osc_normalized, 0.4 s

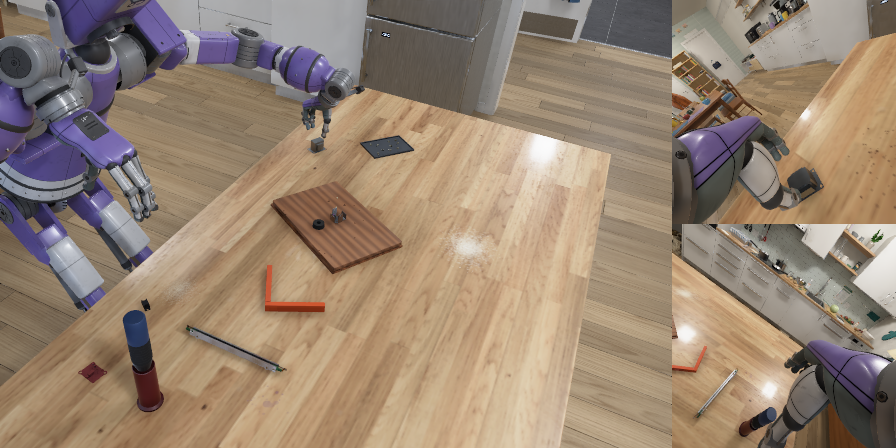R 461 -343 1177, 1 0 -100, 100 1 1, 96, tips 15 -12 123, 21 106 124, 4 106 125, -13 107 122. L 368 576 831, 0 0 -100, 90 -43 0, 50, tips 15 -14 124, 23 -79 125, 6 -79 126, -10 -40 66. Base. Camera 1034 -884 1717, -29 73 -62, 90 42 8

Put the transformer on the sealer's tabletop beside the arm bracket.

[0.000, 0.000, 0.000, 0.000, 0.000, 0.000, -1.00, 0.000, 0.000, 0.000, 0.000, 0.000, 0.000, 0.000, 0.000, 0.000, 0.000, 0.000, 0.000, 0.007, 0.008, -0.211, 0.000, 0.000, 0.000, -0.04, 0.000, 0.000, 0.000, 0.000, 0.000, 0.000, 0.000, 0.000, 0.000, 0.000, 0.000, 0.000, 0.000, 0.000, 0.000]
